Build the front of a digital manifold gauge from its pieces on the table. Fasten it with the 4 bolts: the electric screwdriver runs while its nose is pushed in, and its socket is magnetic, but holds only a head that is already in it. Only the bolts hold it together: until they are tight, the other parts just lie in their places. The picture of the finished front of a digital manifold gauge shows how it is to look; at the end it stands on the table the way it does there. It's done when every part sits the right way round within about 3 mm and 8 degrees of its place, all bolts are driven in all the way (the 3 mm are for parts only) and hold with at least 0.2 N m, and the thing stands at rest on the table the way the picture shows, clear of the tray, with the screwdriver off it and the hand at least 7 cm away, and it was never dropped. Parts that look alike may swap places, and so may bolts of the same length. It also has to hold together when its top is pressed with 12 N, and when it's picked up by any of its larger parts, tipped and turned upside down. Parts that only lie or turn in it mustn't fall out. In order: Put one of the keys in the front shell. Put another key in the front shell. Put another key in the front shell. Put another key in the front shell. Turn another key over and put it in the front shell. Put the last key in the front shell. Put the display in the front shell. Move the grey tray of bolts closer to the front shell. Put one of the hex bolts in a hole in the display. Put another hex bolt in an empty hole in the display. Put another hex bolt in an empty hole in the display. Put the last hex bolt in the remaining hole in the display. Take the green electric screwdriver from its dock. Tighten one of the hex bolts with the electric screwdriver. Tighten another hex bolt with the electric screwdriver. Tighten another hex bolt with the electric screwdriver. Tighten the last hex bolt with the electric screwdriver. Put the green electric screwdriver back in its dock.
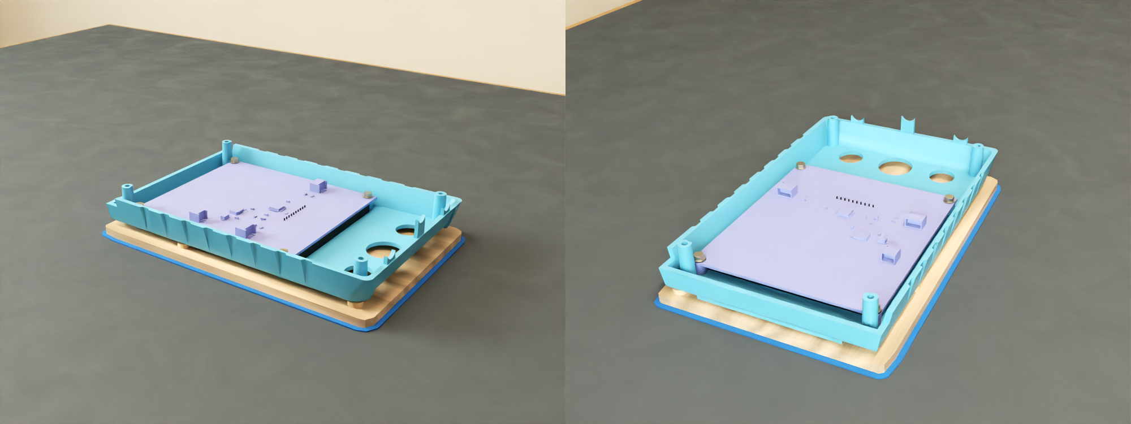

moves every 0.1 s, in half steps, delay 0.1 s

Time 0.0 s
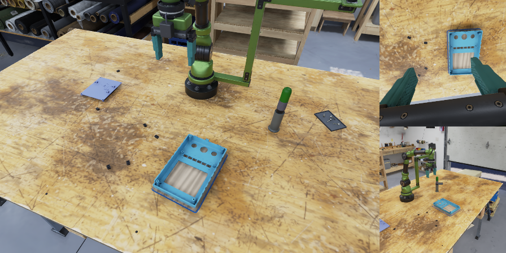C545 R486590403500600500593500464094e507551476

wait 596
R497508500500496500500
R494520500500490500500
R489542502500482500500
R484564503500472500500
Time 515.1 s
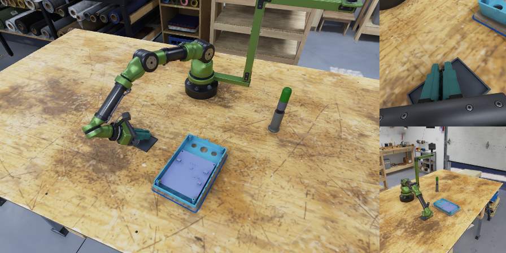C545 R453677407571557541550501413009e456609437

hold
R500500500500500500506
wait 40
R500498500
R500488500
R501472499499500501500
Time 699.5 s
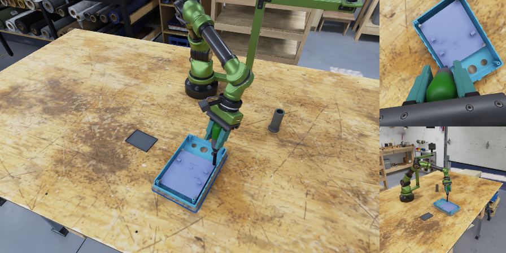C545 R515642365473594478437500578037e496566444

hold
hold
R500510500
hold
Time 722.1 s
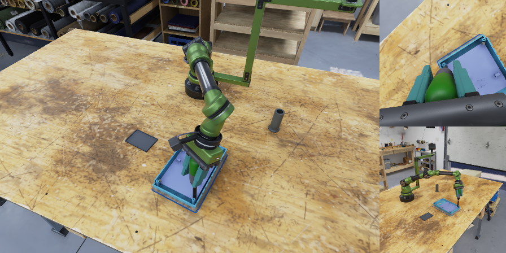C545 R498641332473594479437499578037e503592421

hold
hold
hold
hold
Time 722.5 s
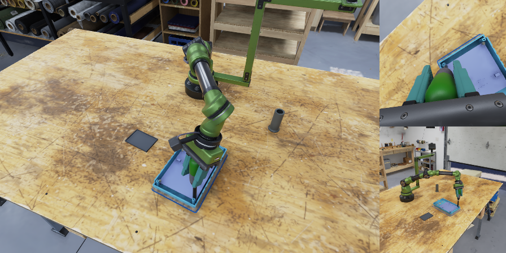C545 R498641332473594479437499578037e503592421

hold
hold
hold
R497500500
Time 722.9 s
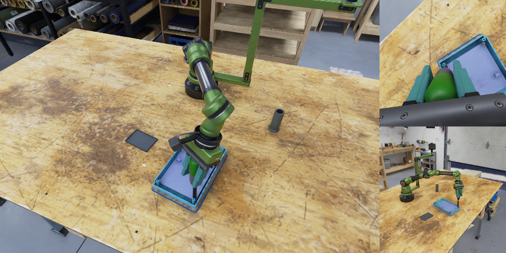C545 R498641332473594479437499578037e503592421

R497498500500500500500
R496496501501500499500
R497498500
R497502500
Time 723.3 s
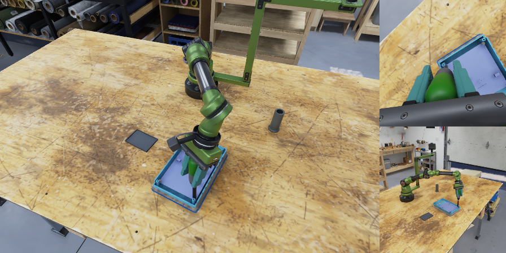C545 R497641332473594480437499578037e503593421

R500504500
R500508500
R501510501
R501510501e490504501
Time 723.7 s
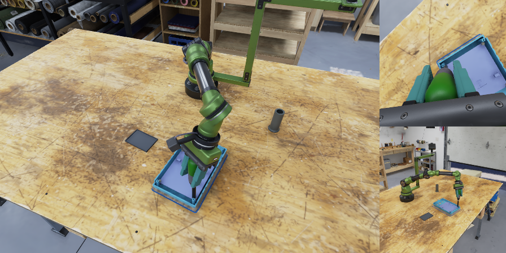C545 R497641332473594480437499578037e502593421

hold
hold
R500508497
hold
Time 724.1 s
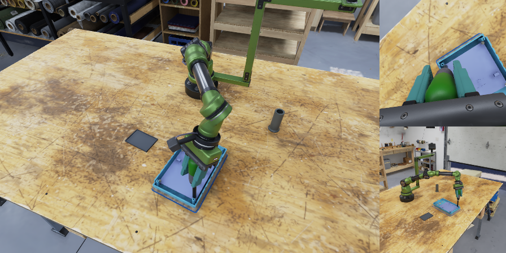C545 R497641332474594480437499578037e501593421

hold
R499510499
hold
R500510500
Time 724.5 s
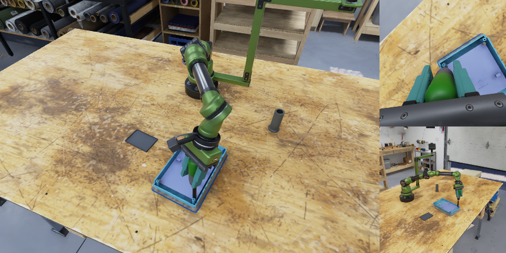C545 R497642332473594479437499578037e501593421

hold
R497512497
R497512500
hold
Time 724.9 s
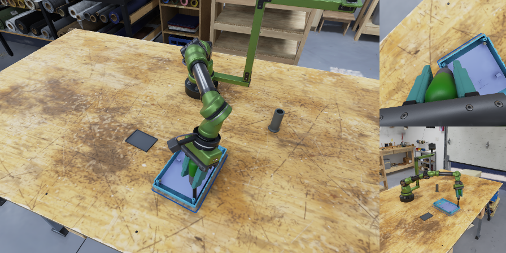C545 R497642332473594480437499578037e501593421

hold
R497512497
R496514498
hold
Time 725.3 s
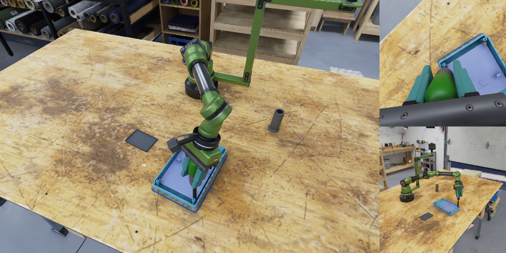C545 R497642332474594479437500578037e501593421

hold
R497510500
hold
hold
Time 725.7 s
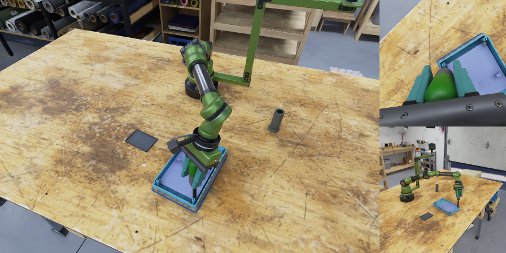C545 R497643332474594479437500578037e501593421

hold
hold
hold
R497510500
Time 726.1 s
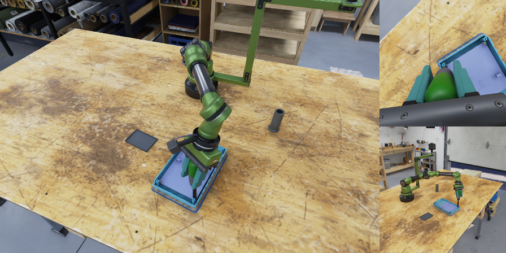C545 R497643332474594479437500578037e501593421

hold
R499512501
hold
hold
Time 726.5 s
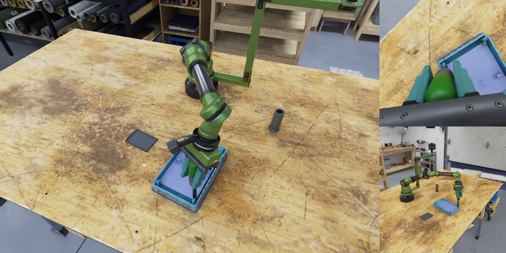C545 R497643332474594479437500578037e501593421

R497512500
hold
hold
hold
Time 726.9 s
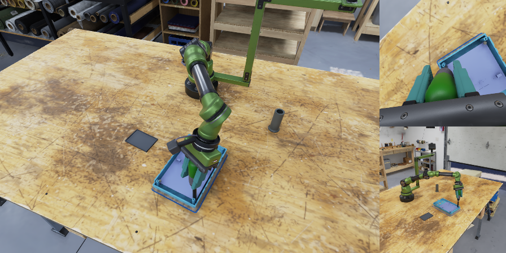C545 R497643332474594479437500578037e501593421

hold
hold
hold
hold
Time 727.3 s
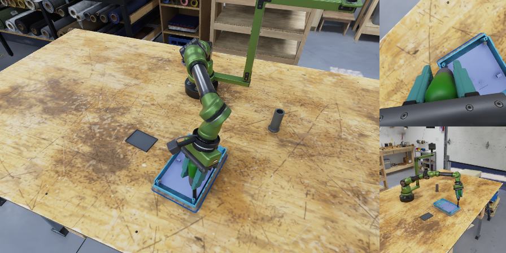C545 R497643332474594479437500578037e501593421

hold
hold
hold
hold
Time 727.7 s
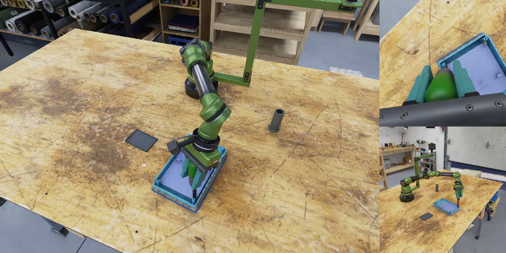C545 R497644332474594479437500578037e501593421

hold
hold
R499510501
R497512500
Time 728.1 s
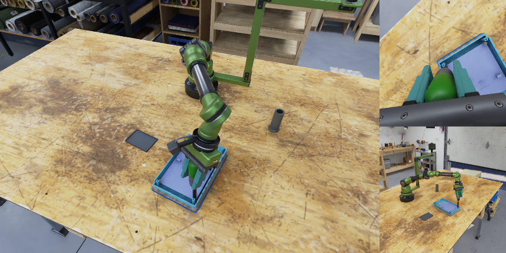C545 R497644332474594479437500577037e501593421

hold
hold
hold
hold
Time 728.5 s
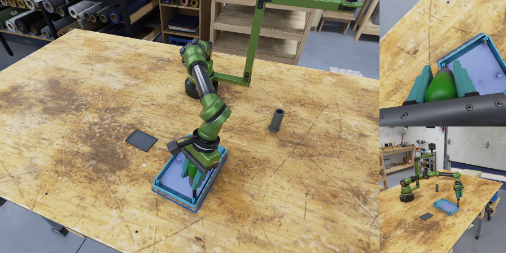C545 R497644332474594479437500578037e501593421

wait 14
R497508500
R497502500
R497494500
R497488500
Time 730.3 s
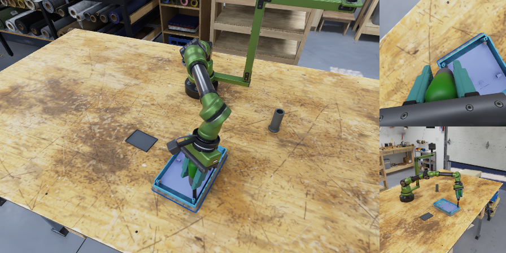C545 R497643332474594479437500578037e501593421

R497474500
R496452501
R482454510
R457472524
